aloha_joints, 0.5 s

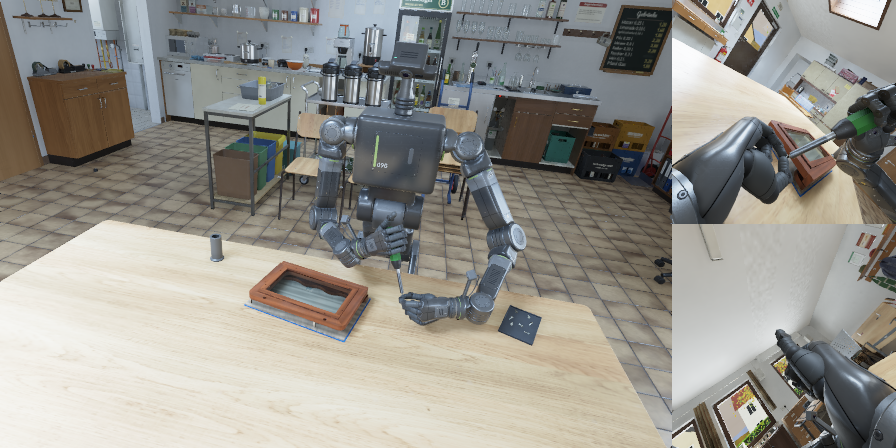R joints 6 4 -29 97 136 -47 -37, 339 88 261, -34 88 34, 85 14 50, 0, tips 65 95 80, 22 46 76, 5 41 73, -11 39 72, -28 42 73. L joints 22 34 -38 74 137 -58 -29, 418 93 77, -40 -90 -17, -90 42 -14, 0, tips 17 -41 106, 19 -54 108, 6 -45 63, -10 -43 56, -22 -42 51. Torso joints 311. Base. Camera 1392 79 779, -87 -17 -45, -23 97 7
[0.384, 0.601, -0.665, 1.284, 2.398, -1.005, -0.499, 0.00, 0.017, -0.041, 0.106, 0.019, -0.054, 0.108, 0.006, -0.045, 0.063, -0.010, -0.043, 0.056, -0.022, -0.042, 0.051, 0.099, 0.078, -0.503, 1.699, 2.380, -0.828, -0.648, 0.00, 0.065, 0.095, 0.080, 0.022, 0.046, 0.076, 0.005, 0.041, 0.073, -0.011, 0.039, 0.072, -0.028, 0.042, 0.073, 0.311, 0.000, 0.000, 0.000]

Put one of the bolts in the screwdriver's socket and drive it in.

[0.384, 0.600, -0.665, 1.282, 2.398, -1.006, -0.500, 0.00, 0.017, -0.041, 0.106, 0.019, -0.054, 0.108, 0.006, -0.045, 0.063, -0.010, -0.042, 0.057, -0.022, -0.042, 0.051, 0.100, 0.081, -0.505, 1.703, 2.376, -0.825, -0.646, 0.00, 0.064, 0.096, 0.080, 0.022, 0.047, 0.073, 0.005, 0.043, 0.068, -0.011, 0.040, 0.068, -0.028, 0.042, 0.071, 0.311, 0.000, 0.000, 0.000]
